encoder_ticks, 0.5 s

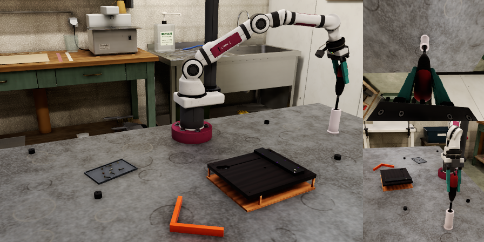R joints -70 51 45 -16 74 -34, 199 588 233, 5 37 -93, -99 15 0, 34. Camera 1182 -538 537, -87 36 -34, 38 92 0
1256,2624,2564,1870,2890,1660,34

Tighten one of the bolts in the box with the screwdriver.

1257,2641,2437,1818,3025,1620,0
